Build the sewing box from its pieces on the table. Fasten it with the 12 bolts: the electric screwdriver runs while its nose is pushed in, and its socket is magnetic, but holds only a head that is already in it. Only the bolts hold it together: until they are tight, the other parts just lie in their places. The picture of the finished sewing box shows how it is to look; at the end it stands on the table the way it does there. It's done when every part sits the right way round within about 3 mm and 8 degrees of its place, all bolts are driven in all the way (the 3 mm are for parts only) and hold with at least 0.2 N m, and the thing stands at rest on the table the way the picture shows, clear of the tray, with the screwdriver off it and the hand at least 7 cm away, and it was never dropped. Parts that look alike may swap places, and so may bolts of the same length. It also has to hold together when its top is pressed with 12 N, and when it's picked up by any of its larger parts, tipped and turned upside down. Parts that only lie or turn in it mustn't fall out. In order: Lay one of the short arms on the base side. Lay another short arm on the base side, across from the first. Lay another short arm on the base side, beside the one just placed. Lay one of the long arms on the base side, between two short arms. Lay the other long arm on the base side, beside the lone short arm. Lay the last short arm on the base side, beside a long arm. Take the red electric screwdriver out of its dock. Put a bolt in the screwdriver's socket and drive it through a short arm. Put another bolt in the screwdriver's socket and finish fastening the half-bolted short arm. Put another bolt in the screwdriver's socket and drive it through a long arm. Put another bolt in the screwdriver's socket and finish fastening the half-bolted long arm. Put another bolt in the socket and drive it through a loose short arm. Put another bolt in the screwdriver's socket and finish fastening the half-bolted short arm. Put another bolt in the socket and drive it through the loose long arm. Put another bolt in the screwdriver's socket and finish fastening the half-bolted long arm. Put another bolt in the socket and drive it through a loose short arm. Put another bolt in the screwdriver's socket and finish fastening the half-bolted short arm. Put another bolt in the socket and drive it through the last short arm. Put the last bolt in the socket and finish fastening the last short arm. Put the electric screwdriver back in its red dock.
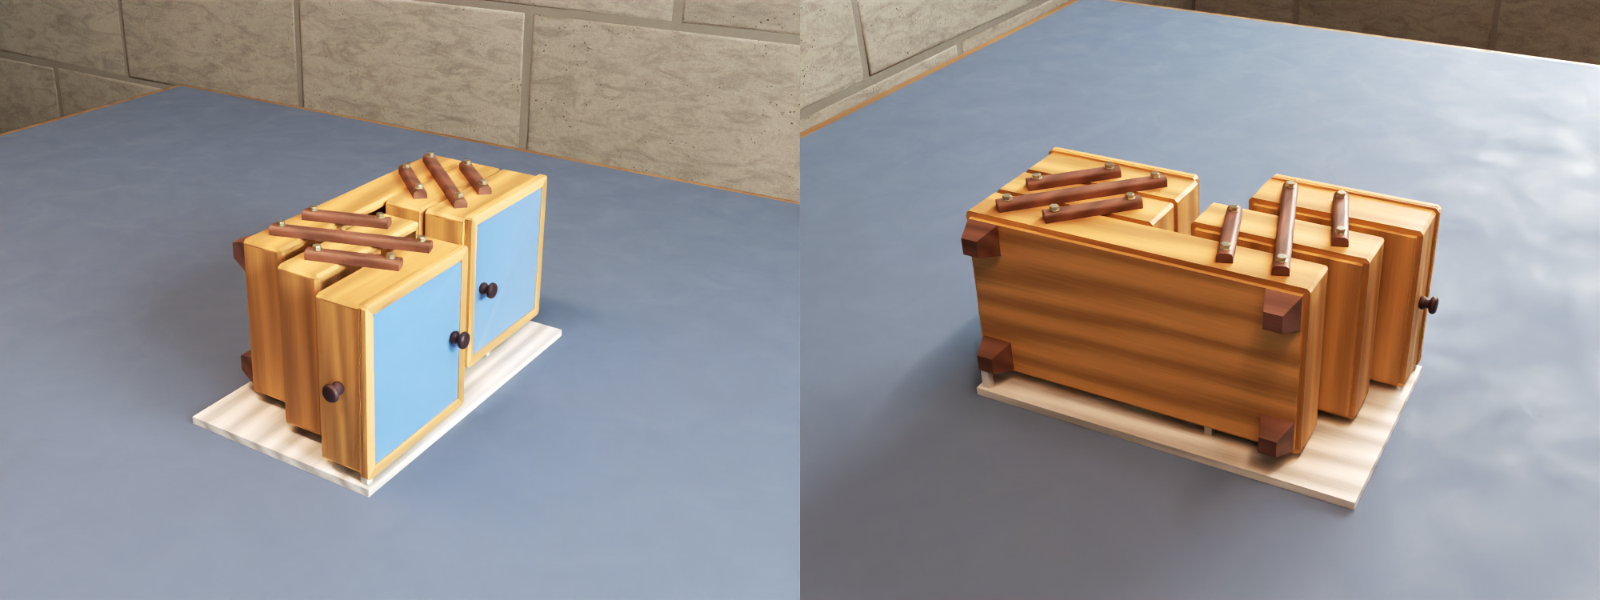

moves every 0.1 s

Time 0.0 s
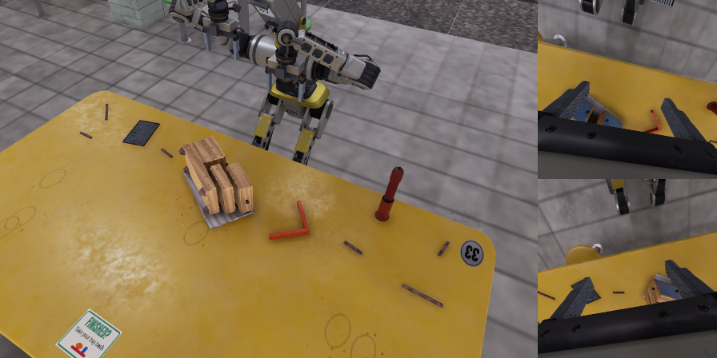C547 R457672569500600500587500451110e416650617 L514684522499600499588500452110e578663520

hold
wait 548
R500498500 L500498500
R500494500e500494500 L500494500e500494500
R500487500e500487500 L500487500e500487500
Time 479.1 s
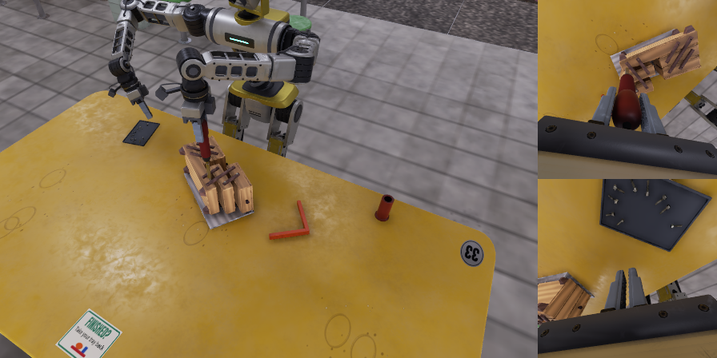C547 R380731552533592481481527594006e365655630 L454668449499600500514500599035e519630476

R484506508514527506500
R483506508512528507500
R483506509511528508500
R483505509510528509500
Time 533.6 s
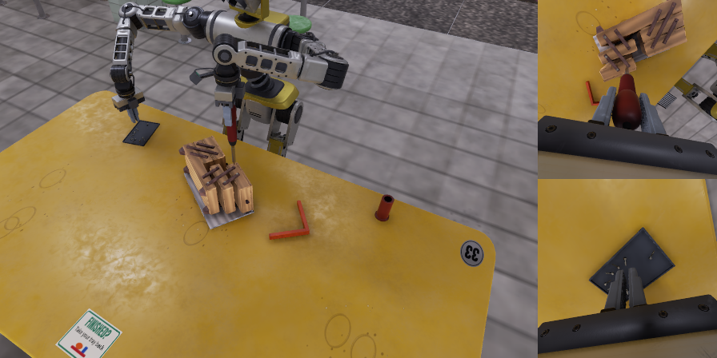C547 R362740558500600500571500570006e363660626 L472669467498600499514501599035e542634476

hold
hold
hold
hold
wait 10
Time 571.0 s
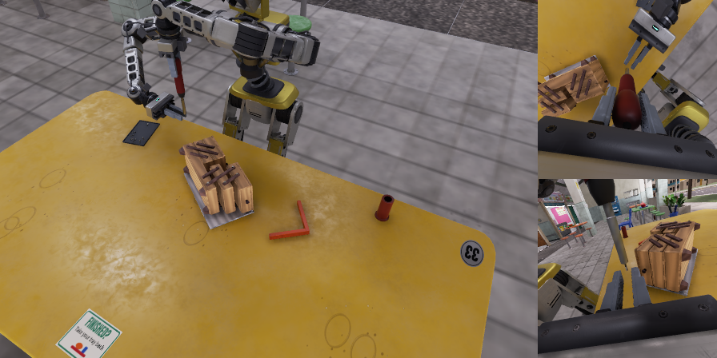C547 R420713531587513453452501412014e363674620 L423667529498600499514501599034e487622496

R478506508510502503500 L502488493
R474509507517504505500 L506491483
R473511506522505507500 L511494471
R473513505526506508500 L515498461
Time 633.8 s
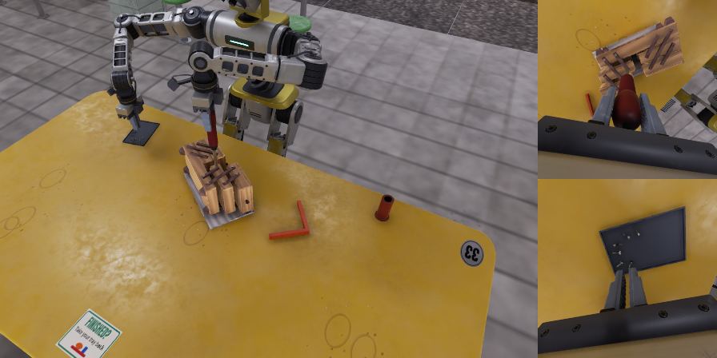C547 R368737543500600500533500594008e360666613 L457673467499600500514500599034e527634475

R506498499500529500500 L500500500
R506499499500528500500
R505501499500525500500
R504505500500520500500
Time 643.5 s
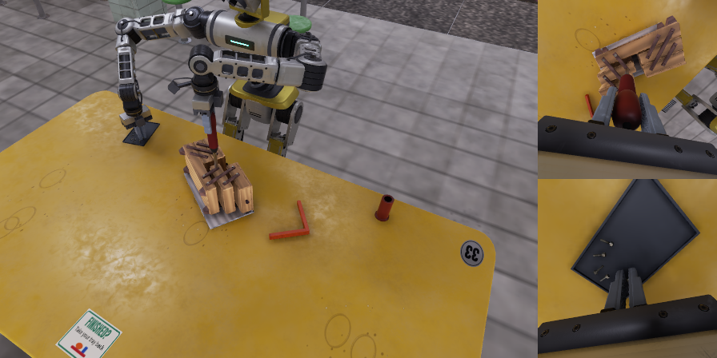C547 R369752545500600500577500563006e361670611 L457676467499600499514501599034e527635475

hold
hold
hold
hold
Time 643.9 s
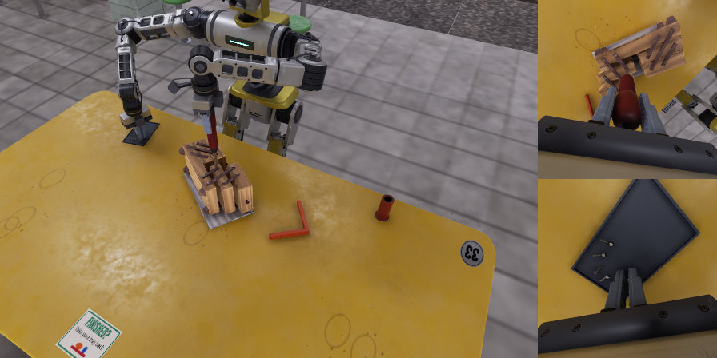C547 R369752545500600500577500563006e361670611 L457676467499600499514501599034e527635475

hold
hold
L500506500
hold
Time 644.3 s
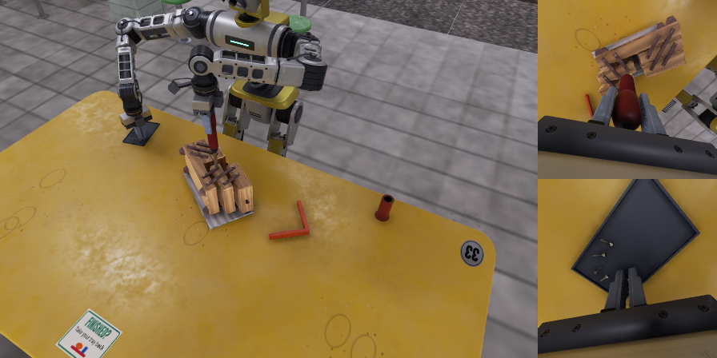C547 R369752545500600500577500563006e361670611 L457676467499600499514501599034e527635475

hold
L499506500
hold
hold
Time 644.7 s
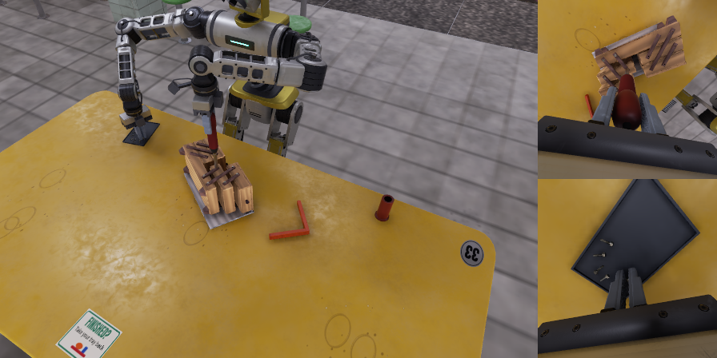C547 R369752545500600500577500563006e361670611 L457676467499600499514501599034e527635475

L500506499
hold
L500507499
hold
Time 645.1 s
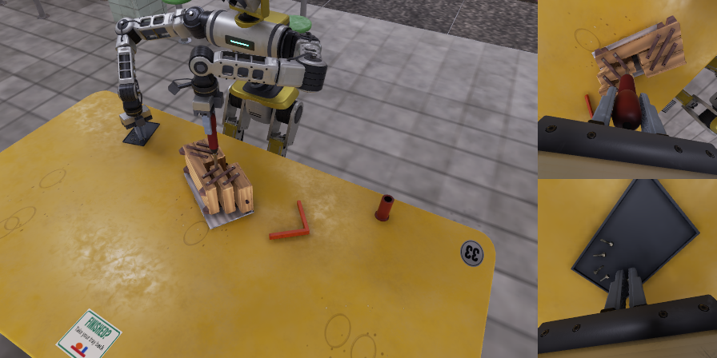C547 R369752545500600500577500563006e361670611 L457676467499600500514500599034e527635475

hold
L500507500
hold
hold
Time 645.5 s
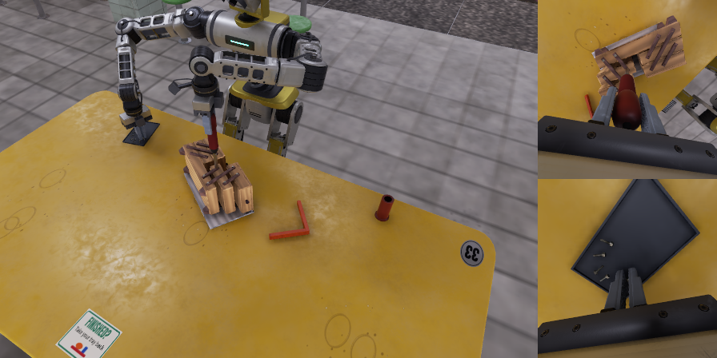C547 R369752545500600500577500563006e361670611 L457676467499600500514501599034e528636474

hold
hold
hold
hold
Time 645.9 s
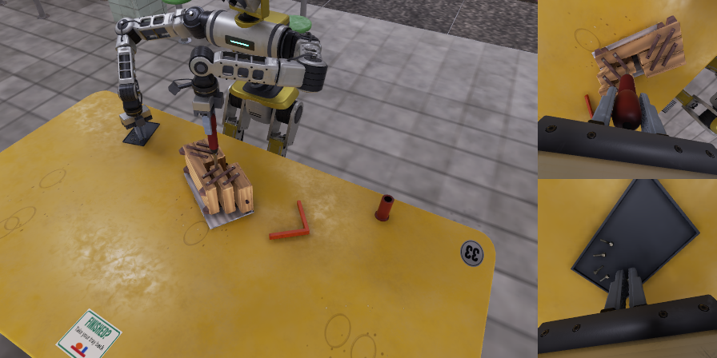C547 R369752545500600500577500563006e361670611 L457676467499600500514501599034e528636474

hold
hold
hold
hold
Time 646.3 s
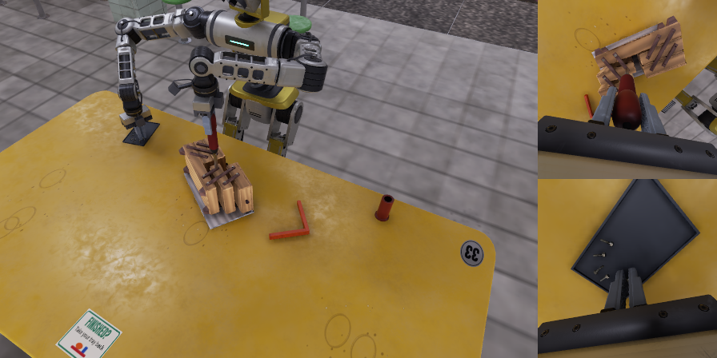C547 R369752545500600500577500563006e361670611 L457676467499600500514501599034e528636474

hold
hold
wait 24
R499500501 L499504500
R499499502 L499503500
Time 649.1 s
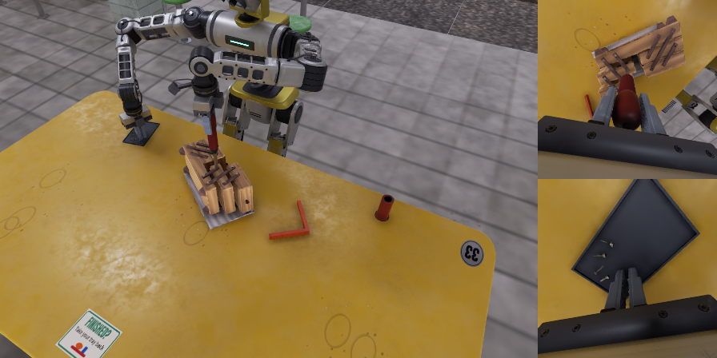C547 R369752546500600500577500563006e361670612 L457676467499600500514500599034e528636474

R498499504 L500499500
R497499506 L500496500
R497500507 L500492500
R498501507 L499486502
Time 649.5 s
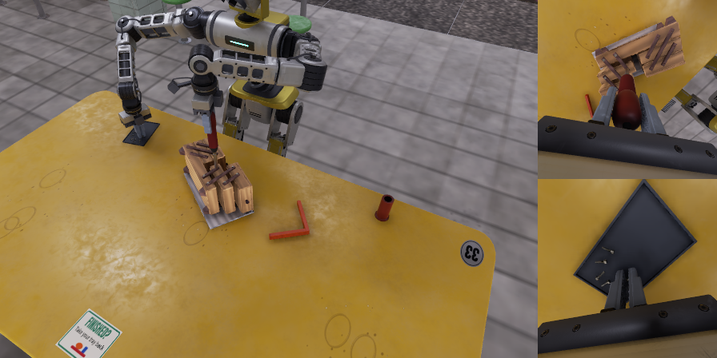C547 R368752548500600500577500563006e361669614 L457674467499600500514500599034e527635475

R498501506 L497480507e496487504
R499502503 L493480514
R499501501 L487483524
R500501500500500500505 L482486533
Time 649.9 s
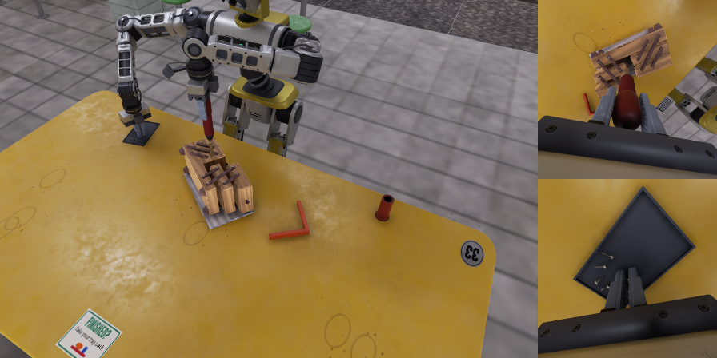C547 R367752549500600500577500563006e361668615 L453667474499600500514500599034e524630476

L479488538
R500500500 L477490540
L476491541
L476490541
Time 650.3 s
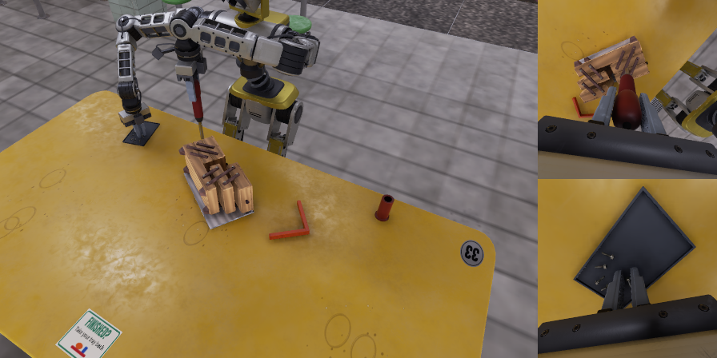C547 R367752549500600500577500563011e361668615 L443662492499600500514500599034e514626480

R501500499 L477490542
R502500497 L477490542
R504500495 L477489542
R505500494 L478489542
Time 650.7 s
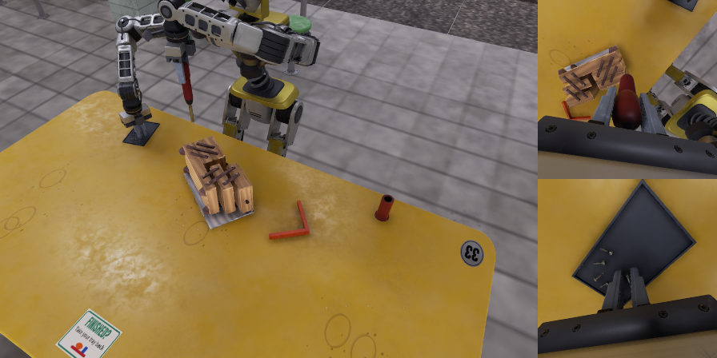C547 R368752548500600500578500563011e361669614 L433658510499600500514500599034e502621487

R505500494 L479489541
R504500495 L480491539
R504500496 L482495534
R503501497 L486498527
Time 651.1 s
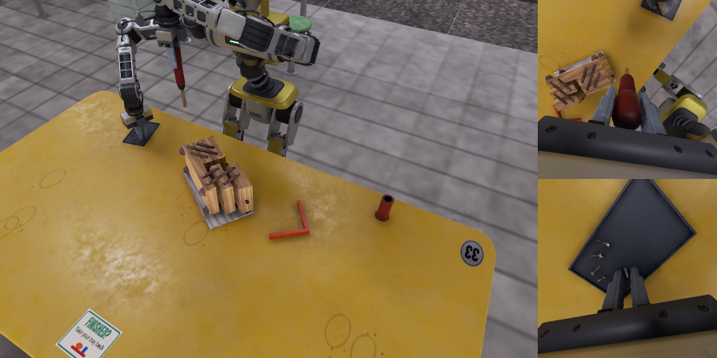C547 R370752546500600500577500563011e361670612 L425656525499600500514501599034e491618496

L491500516
R501502499 L496501507
L499501502
hold
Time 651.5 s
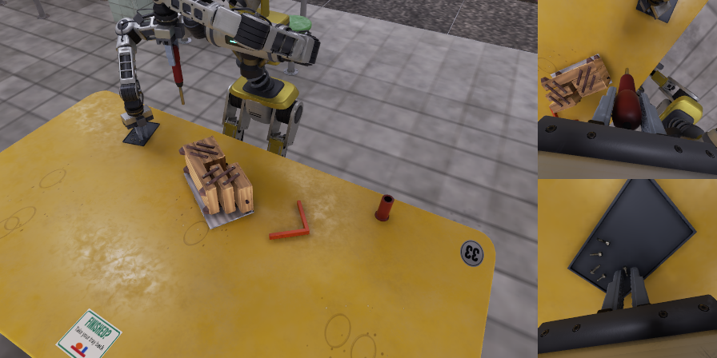C547 R370752545500600500577500563011e361670612 L423656529498600500514501599034e488617499

hold
R500502499500500500488
hold
hold
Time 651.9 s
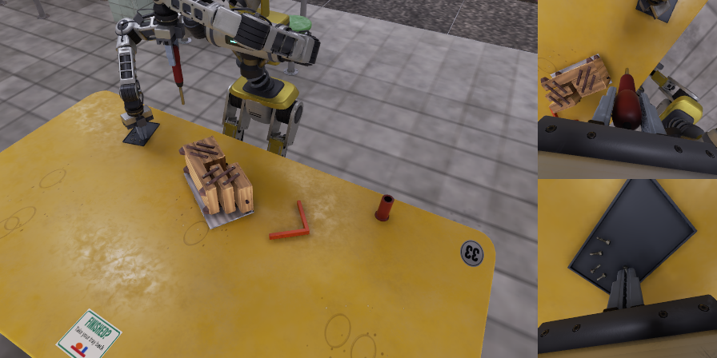C547 R370752545500600500578500563002e361670611 L423656529498600500514500599034e488617499

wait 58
R500501501
R500498501
R500492501
R501484500499498499500 L500499500
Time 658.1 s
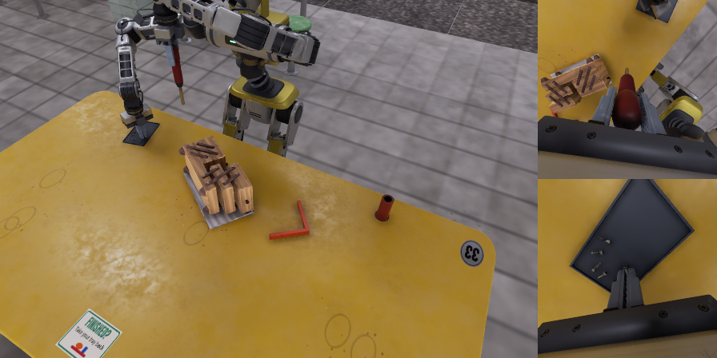C547 R370750545500600500577500563002e361669612 L423656529498600500514500599034e488617499

R502481499499495499500
R505482498497490497500
R509485497495484496500
R512489496492478494500
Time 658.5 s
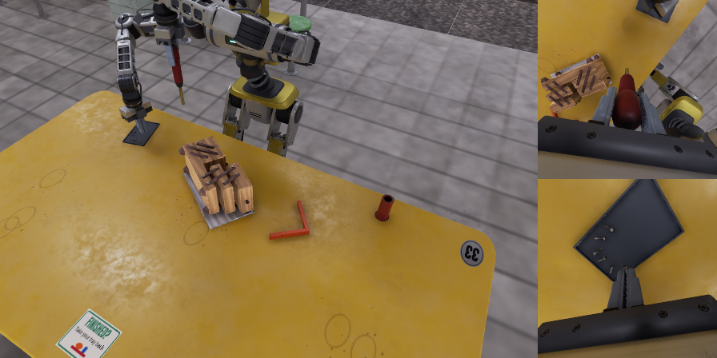C547 R373743544505600495564501577002e361666615 L423656529498600500514500599034e488617499

R515491495491474493500
R516492495490473493500
R516493495490472493500
R515493496490472492500
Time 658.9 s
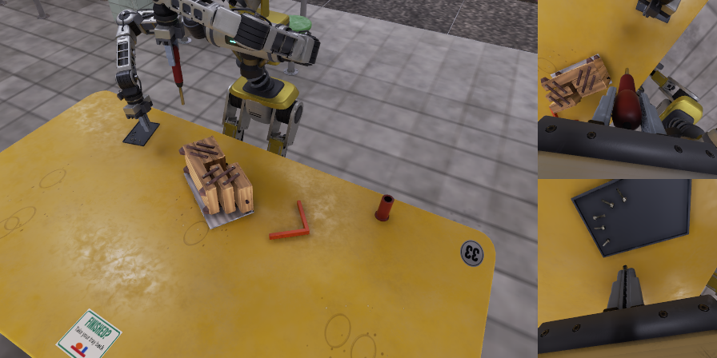C547 R380740542520597485529508595002e361665619 L423656529498600500514500599034e488617499

R515493496490472493500
R515493496489473494500
R516492496487473494500
R515492495485474495500
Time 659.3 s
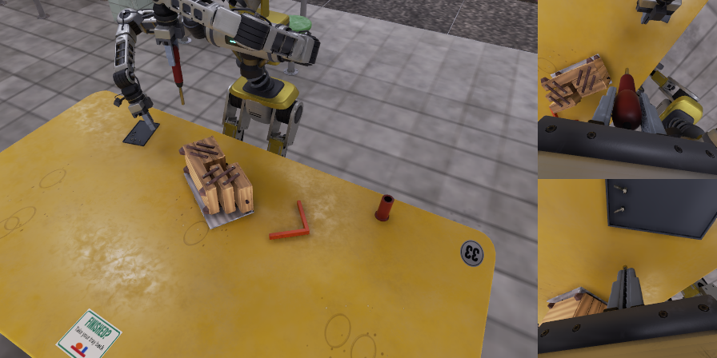C547 R386736540536591480491525597002e362664620 L423656529498600500514500599034e488617499

R515492495484475496500
R515492495482476497500
R515492495481476497500
R515493495480476498500 L500499500
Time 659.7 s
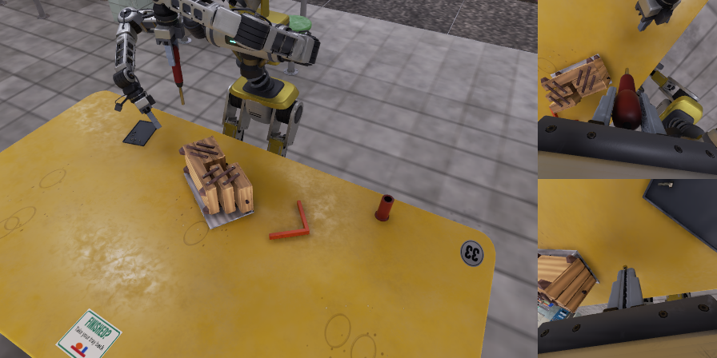C547 R393733538548583472461549578002e362664622 L423656529498600500514500599034e488617499

R514492495480476498500
R515492495479477498500
R515492494478478499500
R515492495477479500500
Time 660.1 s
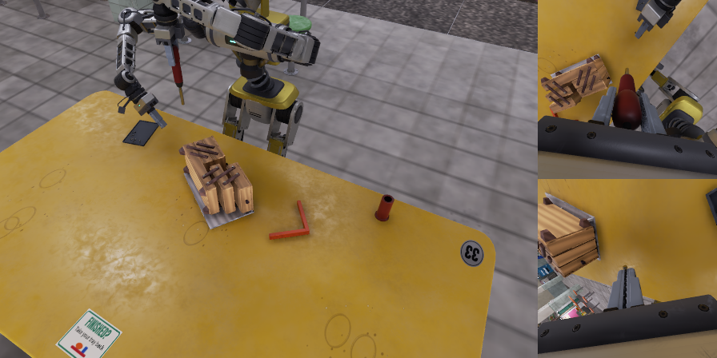C547 R399730536560572465442569542002e362664622 L423656529498600500514500599034e488617499

R515491496477481500500
R515491496476481500500
R515491495475482500500
R515491496475482501500
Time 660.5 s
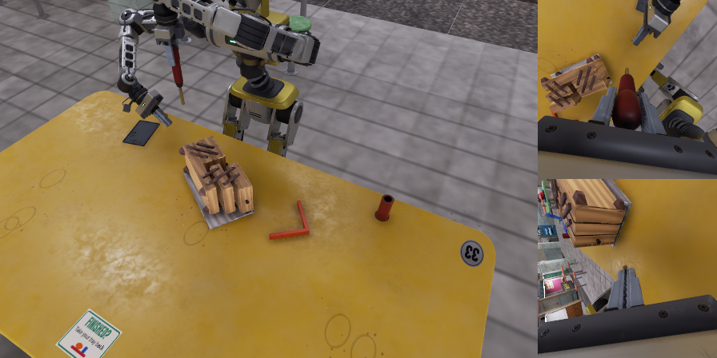C547 R406726534570559460436577499002e363665622 L423656529498600500514500599034e488617499

R514491496475483501500
R514491496475485501500e499503496
R514491496474487502500 Le502496501
R514490495472489503500
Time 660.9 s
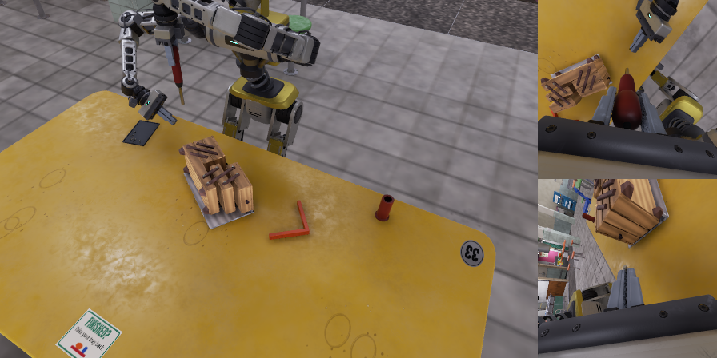C547 R412722532578545456438566458002e362667621 L423656529498600500514500599034e488617499

R514491496472490503500
R513491496471491503500
R513491495470491503500
R514491496470491503500
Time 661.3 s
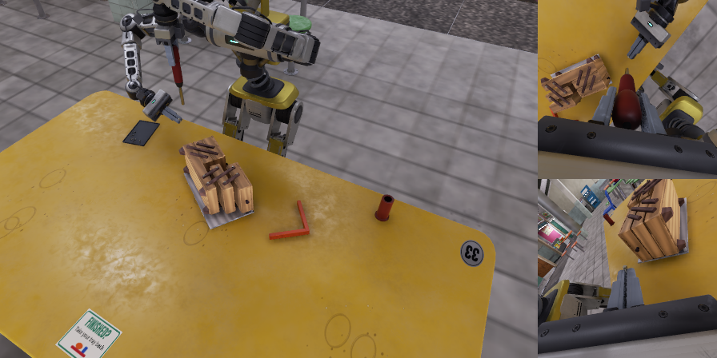C547 R417718530583528451444538427002e363670621 L423656529498600500514500599034e488616499

R514490497471492503500
R512491497473493503500
R511492497477493503500
R508495498483495502500
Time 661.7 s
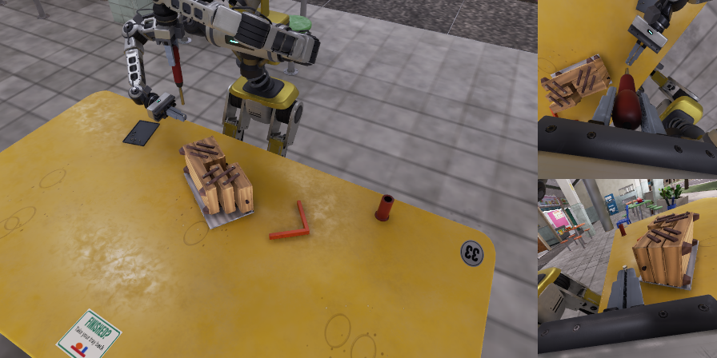C547 R422714529587514452451506413002e364675619 L423656529498600500514500599034e488616499

R505497499490497501500
R502499500495499500500
hold
R500500500500500500500
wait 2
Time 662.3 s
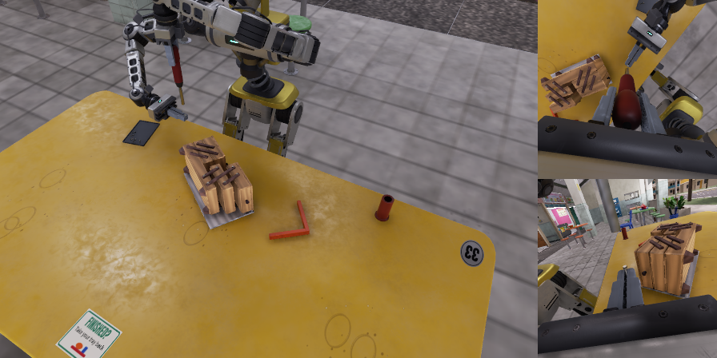C547 R423714528588511453453500412002e364677619 L423656529498600500514500599034e488616499

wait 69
L500500500
L500503500
L500507501
L499513501
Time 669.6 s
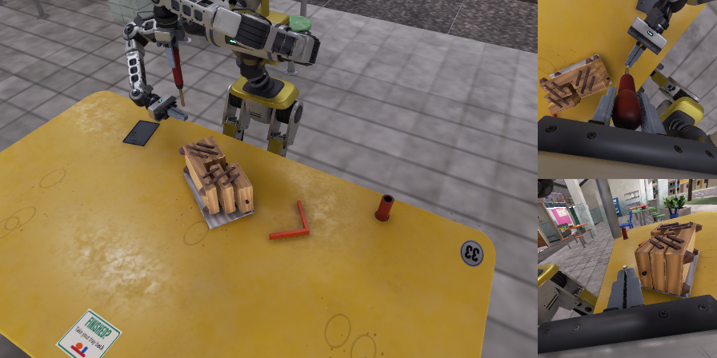C547 R423714528588511453453500412002e364677619 L423659529498600500514501599034e488617498

L499518501
L499519501
L500516501
L500512501
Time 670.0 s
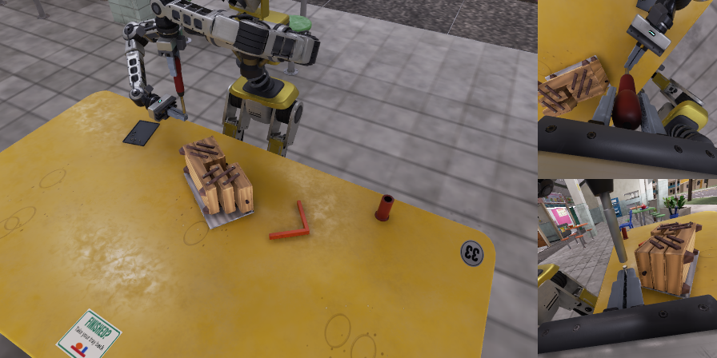C547 R423714528588511453453500412002e364677619 L422667529498600500514501599034e487620497

L500508501
L500506500
L500505500
R500498500 L500507500
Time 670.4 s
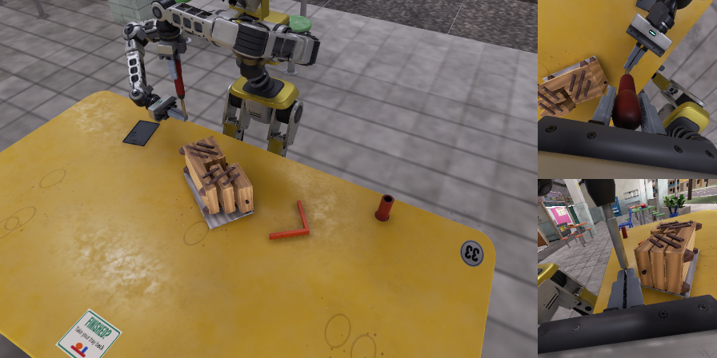C547 R423714529587512453453500412002e364677619 L422669529498600500514500599034e487622496

L500508500
L500508500
L500507500
hold
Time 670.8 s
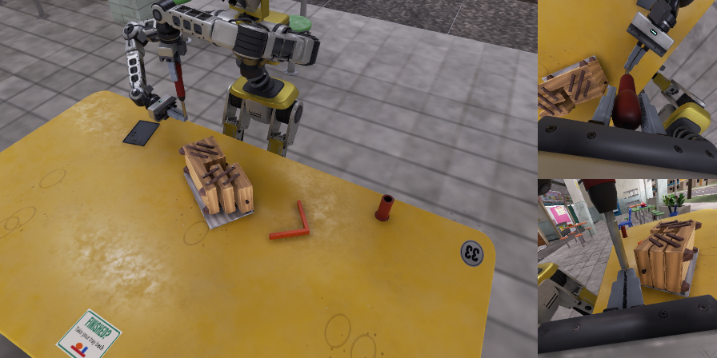C547 R423714529587512453452500412002e364676619 L422671529499600500514500599034e487622496

hold
hold
L500502501
L500500501
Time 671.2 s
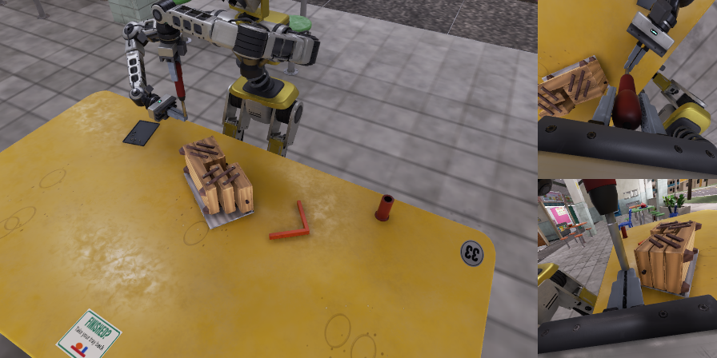C547 R423714529587512453452500412002e364677619 L422670529499600500514500599034e487622496

L500498501
L499498501
hold
hold
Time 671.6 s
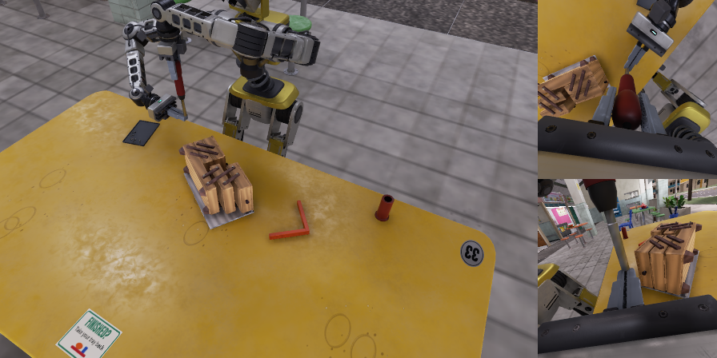C547 R423714529588511453453500412002e364677619 L422669529499600499514501599034e487622496

hold
hold
hold
hold
R501499500
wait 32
R500499500500500500515
R500499500500500500512
